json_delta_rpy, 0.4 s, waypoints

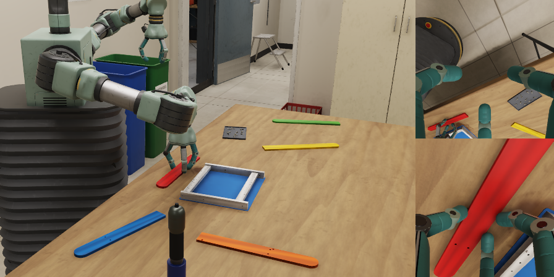R 410 -84 776, 0 0 -100, 88 -47 0, 37, tips 0 -33 146, 18 15 144, -18 15 144. L 329 428 1049, 0 0 -100, 45 89 0, 64, tips 0 40 142, 35 -20 142, -35 -20 142. Base. Camera 322 -1583 1421, 11 93 -34, 99 -11 2

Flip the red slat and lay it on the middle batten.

{"right": {"position": {"x": -0.7, "y": -0.2, "z": -1.7}, "rotation": {"roll": 0.1, "pitch": 0.2, "yaw": 0.0}, "grip": 0.41, "thumb": {"thumb_x": 0.0, "thumb_y": -4.3, "thumb_z": 0.2}, "index": {"index_x": 14.5, "index_y": 4.3, "index_z": 3.1}, "middle": {"middle_x": -14.5, "middle_y": 4.3, "middle_z": 3.2}}, "left": {"position": {"x": 0.0, "y": -0.1, "z": 0.1}, "thumb": {"thumb_x": 0.0, "thumb_y": -0.3, "thumb_z": -0.2}, "index": {"index_x": -0.1, "index_y": 0.0, "index_z": 0.1}, "middle": {"middle_x": 0.4, "middle_y": 0.4, "middle_z": -0.6}}}
